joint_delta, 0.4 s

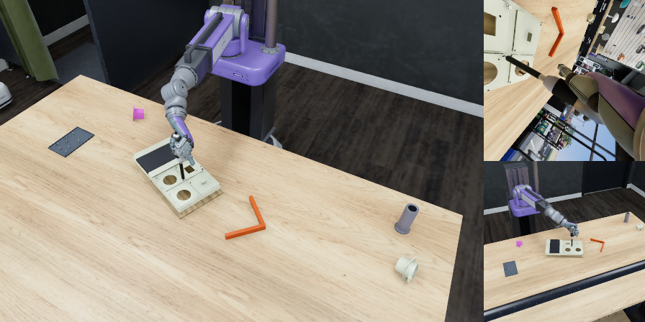R joints -13 93 107 38 -35 -125, 799 231 189, 91 -7 -40, 0 99 -16, 0, tips 66 95 79, 21 41 84, 5 32 77, -11 31 71, -27 34 64. Torso joints 530. Base. Camera 1426 809 1021, -62 -33 -71, -48 88 1

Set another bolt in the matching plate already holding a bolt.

R500502500498498501500t499500500i500499496m500500496r500500497l500501499 B500500500
